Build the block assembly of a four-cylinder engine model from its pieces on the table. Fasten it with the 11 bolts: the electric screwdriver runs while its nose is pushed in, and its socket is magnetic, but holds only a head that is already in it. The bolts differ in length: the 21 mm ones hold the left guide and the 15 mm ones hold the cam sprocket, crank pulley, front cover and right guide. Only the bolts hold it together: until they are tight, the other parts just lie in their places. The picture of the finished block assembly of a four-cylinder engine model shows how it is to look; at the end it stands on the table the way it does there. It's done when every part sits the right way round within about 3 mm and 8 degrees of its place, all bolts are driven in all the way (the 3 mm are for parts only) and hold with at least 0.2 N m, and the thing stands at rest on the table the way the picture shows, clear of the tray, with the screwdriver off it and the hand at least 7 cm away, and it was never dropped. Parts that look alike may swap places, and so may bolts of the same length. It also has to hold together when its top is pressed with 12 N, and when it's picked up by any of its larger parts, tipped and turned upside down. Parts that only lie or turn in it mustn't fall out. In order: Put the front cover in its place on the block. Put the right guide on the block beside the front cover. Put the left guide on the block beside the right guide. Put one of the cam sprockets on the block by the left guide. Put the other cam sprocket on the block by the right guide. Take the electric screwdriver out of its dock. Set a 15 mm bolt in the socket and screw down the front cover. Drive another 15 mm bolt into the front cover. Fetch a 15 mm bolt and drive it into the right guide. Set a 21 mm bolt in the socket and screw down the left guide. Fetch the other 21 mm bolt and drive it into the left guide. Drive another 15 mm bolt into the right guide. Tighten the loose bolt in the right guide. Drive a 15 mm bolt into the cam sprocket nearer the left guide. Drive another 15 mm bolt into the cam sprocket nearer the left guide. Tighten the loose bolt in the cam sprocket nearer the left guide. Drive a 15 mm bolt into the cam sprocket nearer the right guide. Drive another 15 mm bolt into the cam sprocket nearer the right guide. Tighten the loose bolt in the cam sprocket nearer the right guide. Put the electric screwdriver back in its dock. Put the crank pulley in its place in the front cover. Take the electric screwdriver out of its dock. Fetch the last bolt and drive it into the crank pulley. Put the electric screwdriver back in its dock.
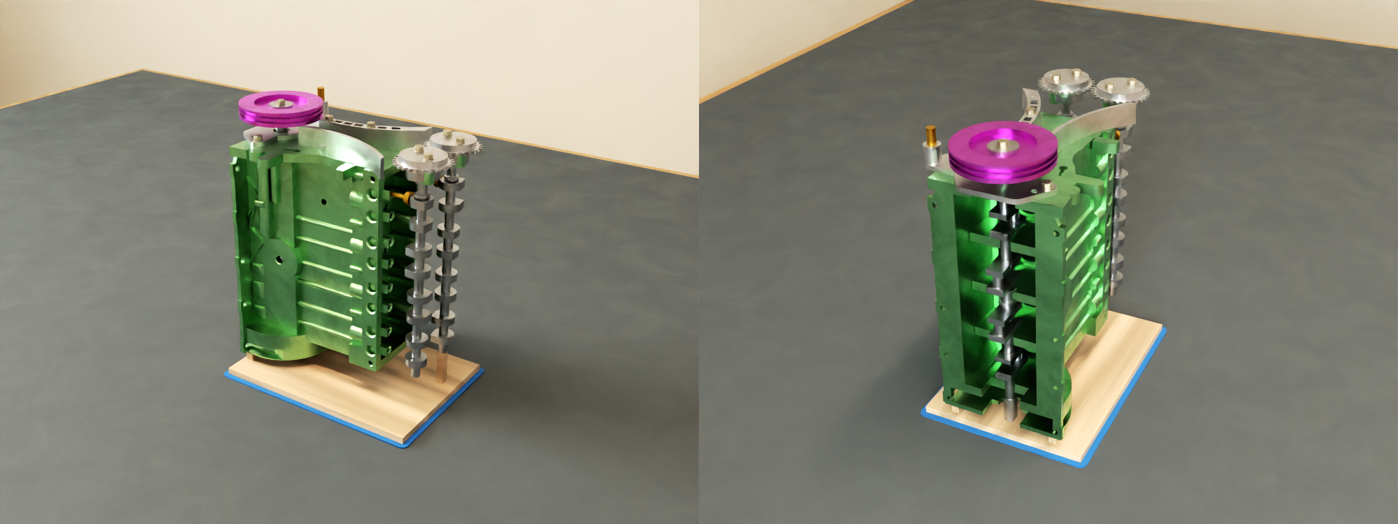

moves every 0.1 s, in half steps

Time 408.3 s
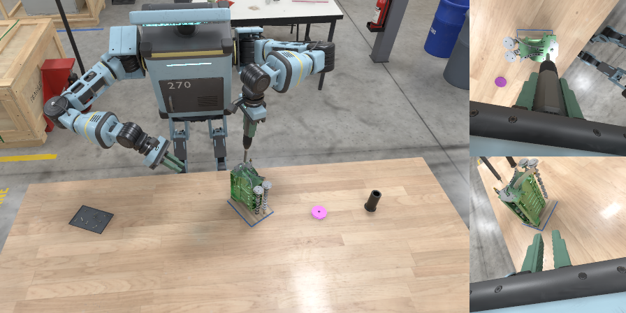C546 R449742464577561480467512406015e339708506 L513706475495600500458498591031e575662523

R406544478522534518500 L523520508499500486500
R404550480522536518500 L510520504500500494500
R404550480522536518500 L503516500500500497500
R403546478522536518500 L500508500
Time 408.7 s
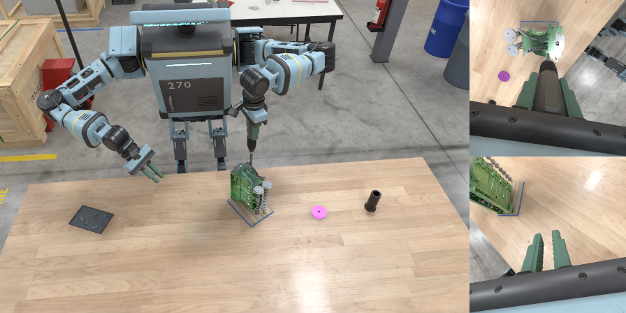C546 R431751460564573474444520419015e330706514 L516710475500600500458500591031e576662523

R403544478522534518500e475484524
R403546478522536518500 L500498500
R403546478522536518500
R400550481523536519500
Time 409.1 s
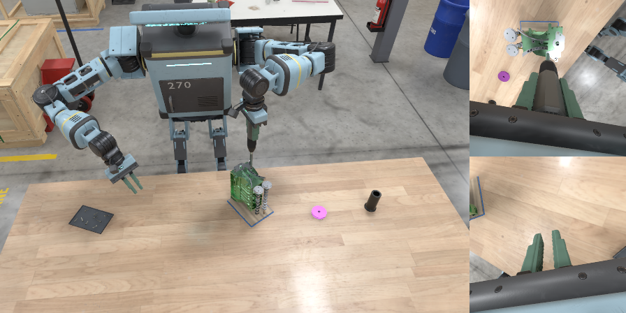C546 R407762454544586473420523444015e326704519 L516711475500600500458500591031e576662523

R403546484522534518500
R403544484522536518500
R406544484522536518500
R404546482522536518500e503496494
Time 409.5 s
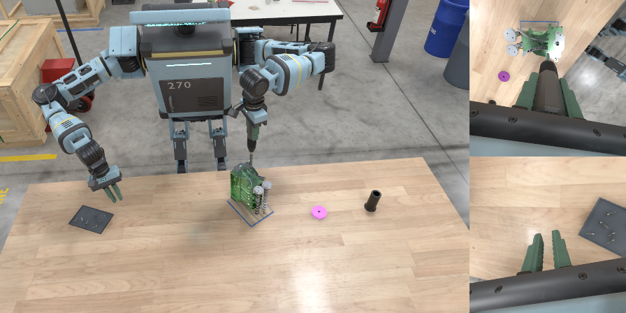C546 R386772451526594479406519471015e324704521 L516711475500600500458500591031e576662523

R406548481522536518500
R407544480522536518500
R406542484522536518500
R409536487520532516500
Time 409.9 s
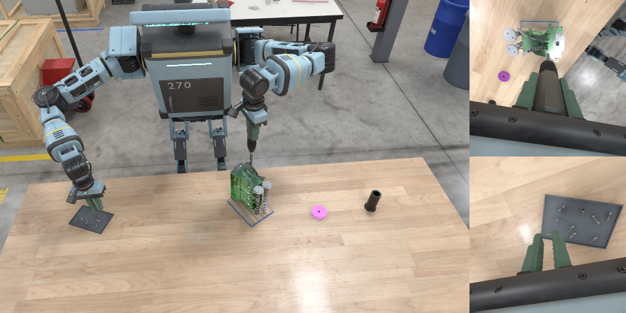C546 R366781447509599490400509500015e326705518 L516711475500600500458500591031e576662523

R416534491519530515500
R433528493515524514500
R456518495510516510500
R476508497506508505500
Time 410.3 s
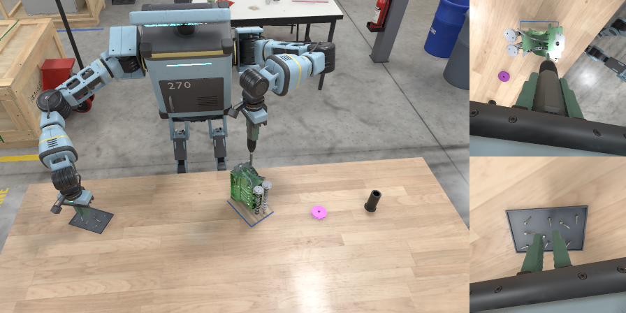C546 R353787445501600500401501516015e330707515 L516711475500600500458500591031e576662523

R492502500
R499500501499500501500
hold
hold
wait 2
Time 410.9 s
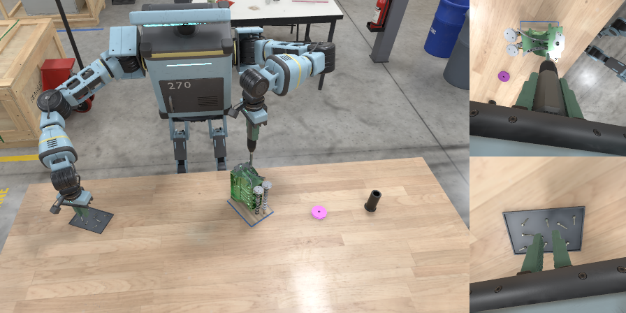C546 R353787445500600500401500516015e330707515 L516711475500600500458500591031e576662523

hold
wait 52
R500504500500502500495 L500500500
R500510500 L501502501
R501522501 L501504501
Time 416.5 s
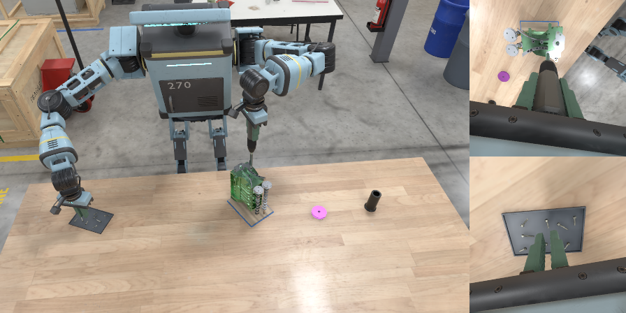C546 R353788445500600500401500517010e330707515 L516711476500600500458500591031e576663523

R499532501 L501508501
R499538501 L500508500
R499536501 L500504500
R500528500 L500500500
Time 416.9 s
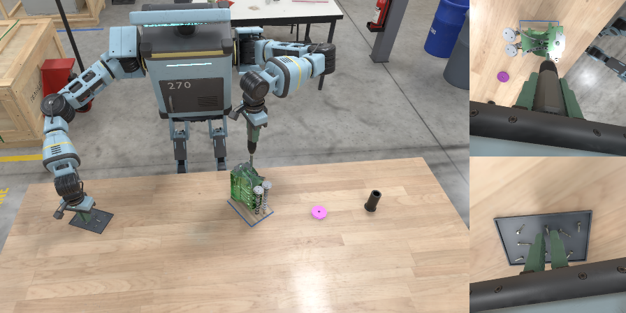C546 R353796446500600500401500517010e332711514 L516713476501600500458500591031e576664523

R499522501
R500514500
R500508500
R500506500
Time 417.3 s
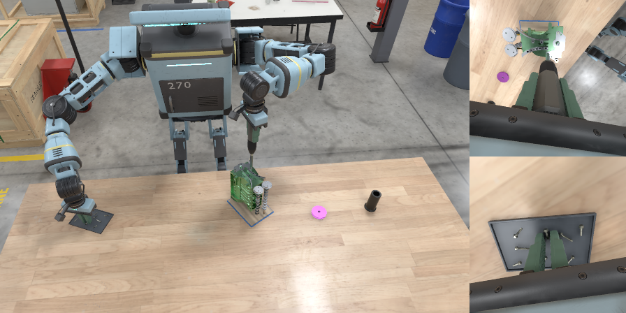C546 R353799446500600500401500517010e333712514 L516713476500600500458500591031e577664523

hold
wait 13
L500500500
L500506500
L500512500
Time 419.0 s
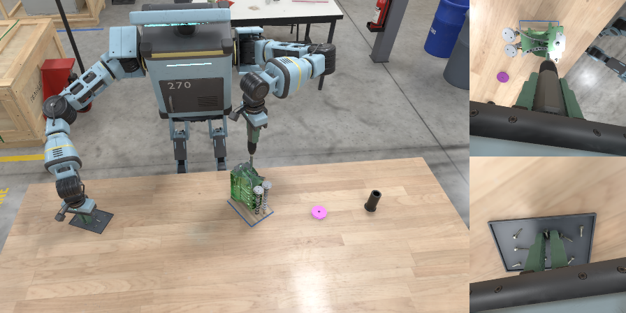C546 R353799446500600500401500517010e333712513 L516714476500600500458500591031e577664523

L500512500
L500508500
L500508500
hold
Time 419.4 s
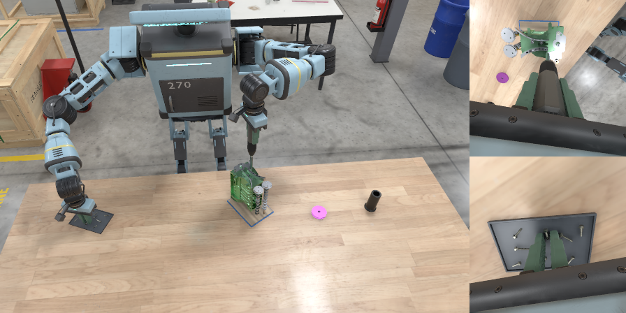C546 R353799446500600500401500517010e333712513 L516716476501600500458500591031e577665523

hold
hold
Le503522494
Re501494496 L500508500
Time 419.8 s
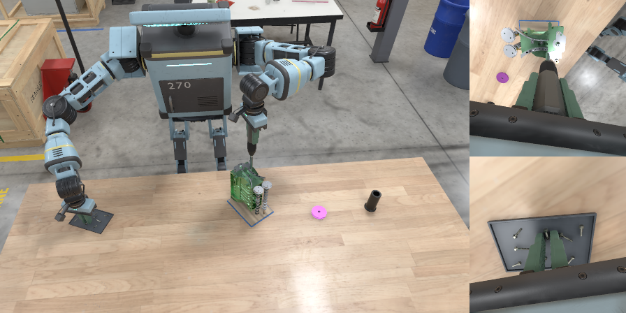C546 R353799446500600500401500517010e333713513 L516716476501600500458500591031e577666522

L500510500
hold
L501510499
L501508499
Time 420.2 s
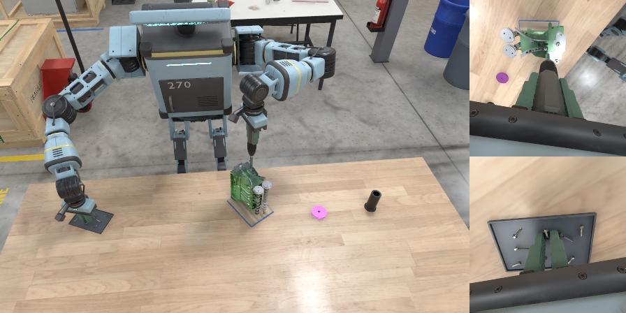C546 R353799446500600500401500517010e333712513 L516716476501600500458500591031e577667522

L500510500
R500500500500500500490
hold
L501508499
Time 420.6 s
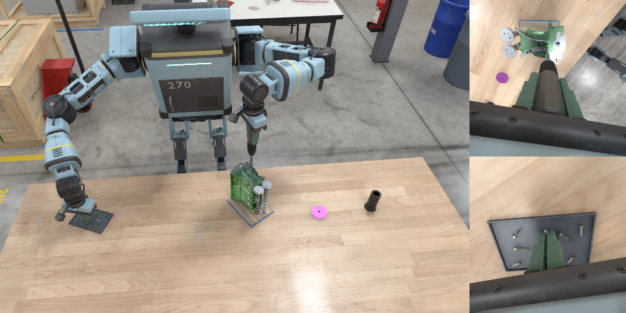C546 R353799446500600500401500517002e333712513 L516716476501600500458500591031e577667522

hold
L501510499
L500510500
hold
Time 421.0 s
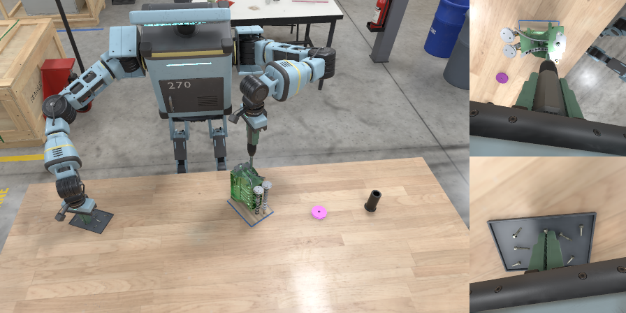C546 R353799446500600500401500517002e333712513 L516717476501600500458500591031e577667522

hold
L501510499
hold
hold
